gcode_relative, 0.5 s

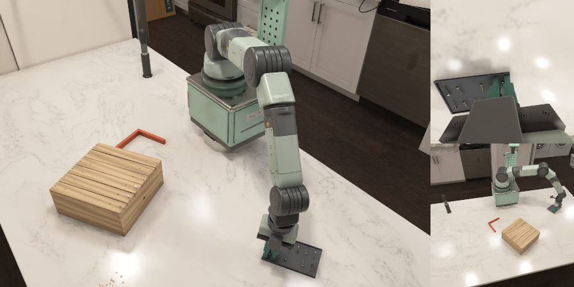R 249 488 17, 5 -11 -99, 58 -81 12, 11. Camera 762 914 913, -48 -62 -62, -79 61 0

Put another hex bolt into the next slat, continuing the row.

G91 G1 X0.3 Y-0.5 Z-0.6 A0.0 B0.0 C0.0 S0.3
